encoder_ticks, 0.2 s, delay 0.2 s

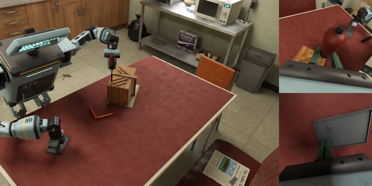R joints 98 29 -76 88 70 -92 22, 551 -145 15, 0 0 -100, -57 82 0, 2. L joints 97 111 -50 122 130 -59 -31, 400 410 313, 54 -50 -68, -68 -73 0, 33. Torso joints 361. Base. Camera 1482 -586 1174, -51 63 -59, 73 68 8
3160,2373,1188,3048,2847,1000,2294,2,3151,3306,1483,3440,3524,1381,1695,33,361,0,0,2048

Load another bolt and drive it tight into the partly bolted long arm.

3180,2393,1206,3107,2857,1008,2203,0,3150,3308,1479,3440,3524,1383,1691,23,361,0,0,2048
